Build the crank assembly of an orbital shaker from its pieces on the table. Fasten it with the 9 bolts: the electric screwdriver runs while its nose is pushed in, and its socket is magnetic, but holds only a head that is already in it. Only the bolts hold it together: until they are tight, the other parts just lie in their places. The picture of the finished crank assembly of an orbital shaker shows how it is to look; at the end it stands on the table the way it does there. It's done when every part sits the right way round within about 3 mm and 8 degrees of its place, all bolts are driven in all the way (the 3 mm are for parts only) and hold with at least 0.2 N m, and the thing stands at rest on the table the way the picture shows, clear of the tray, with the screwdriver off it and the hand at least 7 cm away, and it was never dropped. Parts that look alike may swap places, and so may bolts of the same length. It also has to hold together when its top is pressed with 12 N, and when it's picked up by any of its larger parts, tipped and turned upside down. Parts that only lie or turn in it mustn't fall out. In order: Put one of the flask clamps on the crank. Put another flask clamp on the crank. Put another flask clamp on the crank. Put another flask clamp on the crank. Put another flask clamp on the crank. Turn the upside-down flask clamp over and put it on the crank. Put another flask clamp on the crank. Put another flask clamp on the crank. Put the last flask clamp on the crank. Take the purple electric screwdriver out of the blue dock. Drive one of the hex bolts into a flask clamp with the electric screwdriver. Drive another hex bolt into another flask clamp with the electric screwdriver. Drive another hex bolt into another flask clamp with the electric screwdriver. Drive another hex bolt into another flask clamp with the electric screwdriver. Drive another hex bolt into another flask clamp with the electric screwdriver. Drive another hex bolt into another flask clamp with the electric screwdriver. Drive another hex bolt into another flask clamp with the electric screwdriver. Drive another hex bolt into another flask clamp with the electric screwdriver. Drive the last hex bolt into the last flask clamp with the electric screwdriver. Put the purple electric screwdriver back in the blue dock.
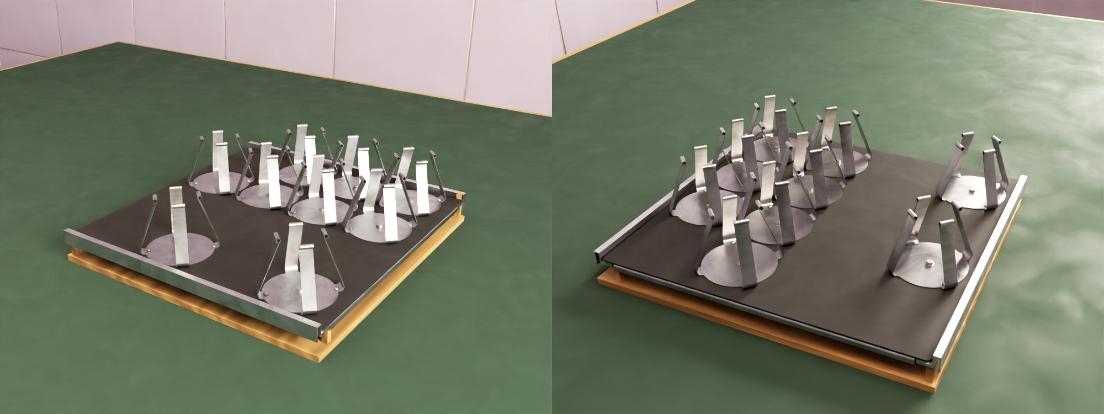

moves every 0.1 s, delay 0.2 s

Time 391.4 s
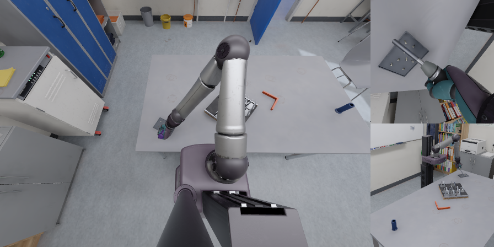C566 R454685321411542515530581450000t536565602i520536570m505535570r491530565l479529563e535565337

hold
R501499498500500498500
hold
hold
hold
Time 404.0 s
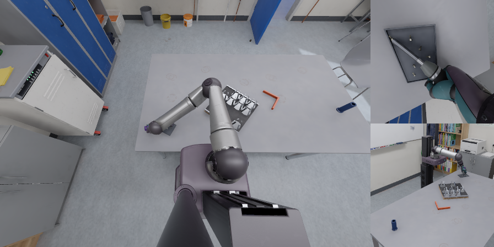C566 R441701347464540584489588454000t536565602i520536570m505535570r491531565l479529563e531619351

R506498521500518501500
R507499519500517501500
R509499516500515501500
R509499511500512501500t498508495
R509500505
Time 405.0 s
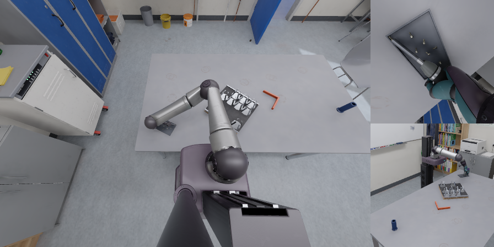C566 R447701359496540592473588461000t536565602i520536570m505535570r491531565l479529563e530621350

R501502496485493504500i501508485
R500503495483492504500
R500503495482491504500
R500503495482491505500e524504500
R500503494482491505500
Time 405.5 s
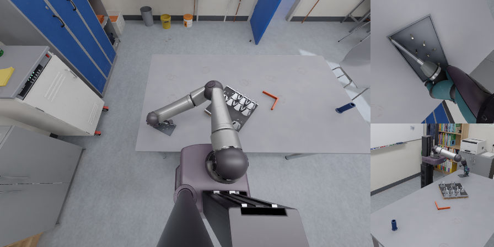C566 R447704358489552585473580447000t536565602i520536570m505535570r491531565l479529563e536623351

R500503493482491504500
R499503493483491503500m501508486
R500503494484492503500
R501501495488494503500
hold
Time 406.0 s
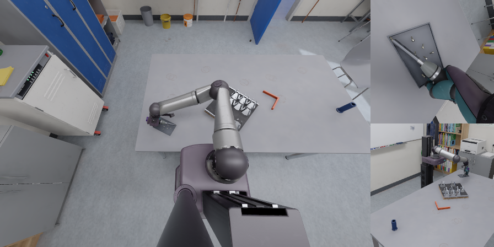C566 R445705355478571567478564426000t536565602i520536570m505535570r491531565l479529563e543623350

R500498498498498502500
R499496499504501501500e499500500
R499493502513505499500m500508486
R500491504523510497500r499510488e479486502
R499489507531514496500
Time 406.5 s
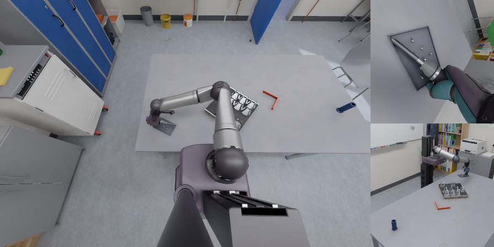C566 R445705354474576559481556420000t536565602i520536570m506535570r491531565l479529563e544624350

R499488508533516496500e459489500
R497488508530514497500
R497490506523510498500m499508486
R498492503514506499500
hold
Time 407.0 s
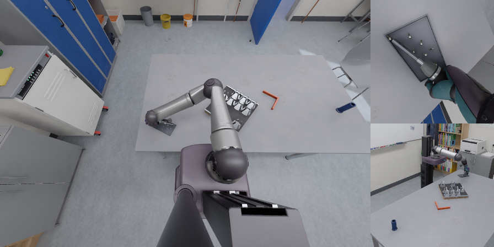C566 R445702357490550586473582449000t536565602i520536570m506535570r491530565l479529563e532619351

Rr499511489
hold
hold
hold
hold
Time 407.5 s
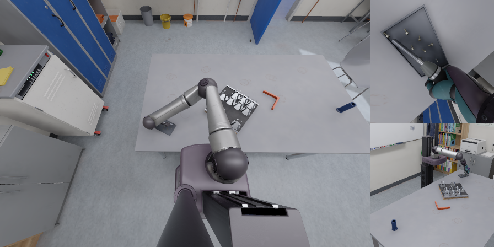C566 R444699359495539592472588462000t536565602i520536570m505535570r491530565l479529563e527618350

hold
hold
hold
hold
Ri502508485m500508487
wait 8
Rr498511489
hold
hold
hold
Rt497507496
hold
hold
hold
hold
Rt498508495
Rr499511490
hold
hold
Rr499511489
hold
hold
hold
Rm500507486
hold
hold
hold
R501499500
R502499501499502500500
R504499504499504500500
R506499506499506500500
R508499507500507500500t498508494l500510484e503505500
R509500508500508500500
R509500508500508500500
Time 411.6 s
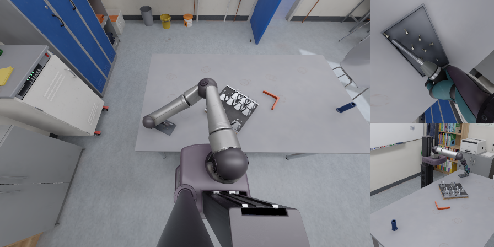C566 R445699360499539592470588462000t536565602i520536570m506535570r491531565l479529563e527619350

R508500508500508500500
R508501507500507500500
R507502504
R506502501
R505501499t498507496
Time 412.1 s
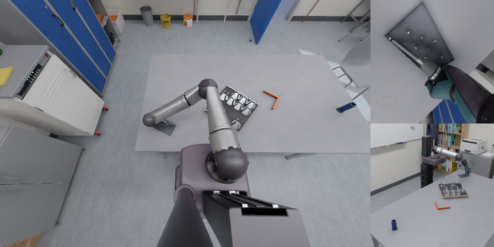C566 R449700363508538592467588466000t536566601i520536570m506535570r491531565l479529563e528620350

R504500499
R504499500501501500500
R503499500504501500500
R504498500508503498500
R504496500512505497500e482504497
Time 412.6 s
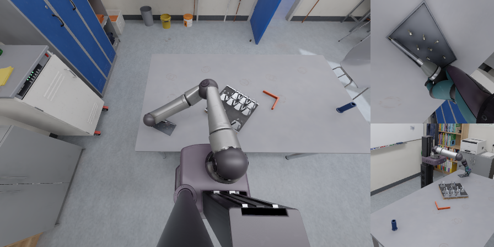C566 R450701364511539592466588467000t536565602i520536570m506535570r491531565l479529563e528620350

R504494500515506497500
R505493500517506497500
R505492499518506497500
R505492499519506497500e469497492
R505492499519506497500e464492490
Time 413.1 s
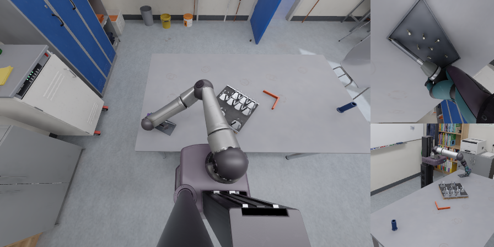C566 R452698365519524595469593483000t536565602i520536570m506535570r491531565l479529563e521620349

R504492498518506497500e461487488
R504492498517506497500r499510488e461486486
R503492498514505498500e464486486
R503494498510503499500e473487489
hold
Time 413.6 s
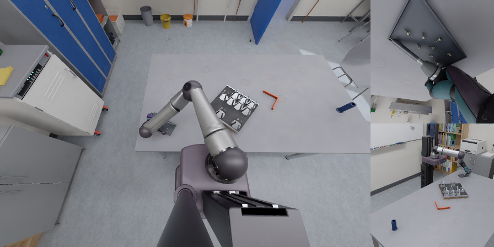C566 R454695364529499596474596509000t536565602i520536570m506535570r491531565l479529563e508618345

R500497499500500501500e492492497
R497498499495498502500r499511489
R494501499486494504500
R491503498478490506500i501507485m500508487
R491505499471487508500e544485517
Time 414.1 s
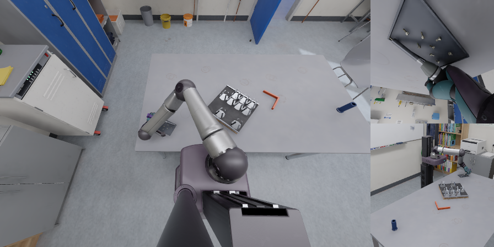C566 R454693364531492595475596516000t536565602i520536570m506535570r491530565l479529563e501612343

R491507499469486508500
R492505500472488508500
R493504500479491506500
R495501500487494504500t498507496
R497499500493497502500
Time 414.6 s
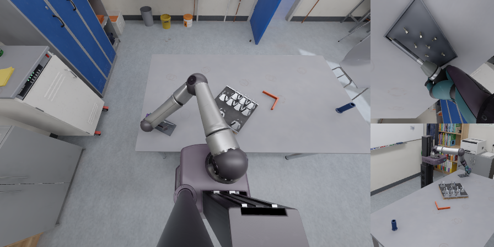C566 R449699364516527595467592479000t536565602i520536570m506535570r491530565l479529563e515609348

hold
hold
hold
hold
Rt498507495
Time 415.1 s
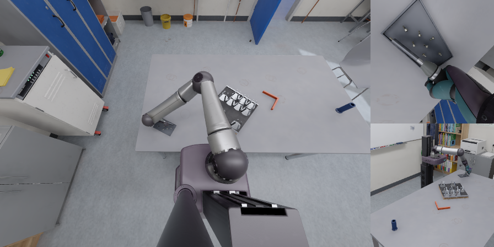C566 R448700364510538592466588467000t536565602i520536570m506535570r491530565l479529563e520608349

hold
Ri502507485
hold
hold
Rr498511490
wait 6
Rr499511489
hold
hold
hold
hold
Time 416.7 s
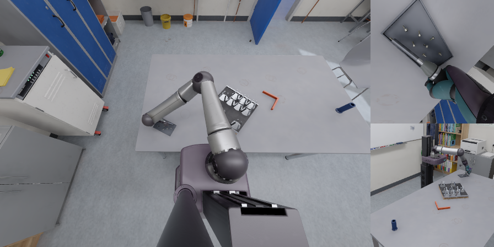C566 R448700364510538592465588467000t536565602i520536570m506535570r491531565l479529563e520608349

Rm499508487
Rt498506496
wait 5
Ri501507485
hold
Rm500507486
hold
hold
hold
Rt498506497
hold
hold
hold
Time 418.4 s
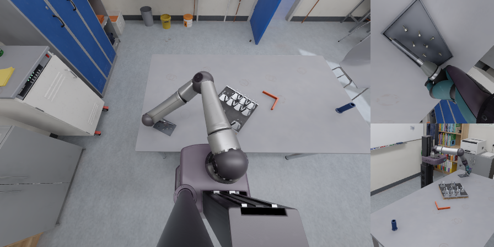C566 R448700364510538592465588467000t536565602i520536570m505535570r491531565l479529563e520608349

hold
Ri502507485
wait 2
Rm500508487
hold
Rt498507495
hold
R503494500
R505489501e507496501
R515480505
R526474510499500501500
R539470516500499502500e546475503
R548472520500499503500
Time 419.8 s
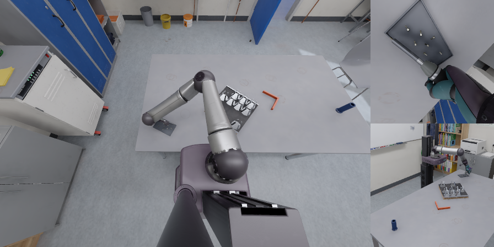C566 R449697365510538592465588467000t536565602i520536570m505535570r491531565l479529563e522606350

R553474521500499504500
R555476523500499504500e565475493
R555477523500499505500
R555477523500498506500
R556477522500498507500l500510485e570477477
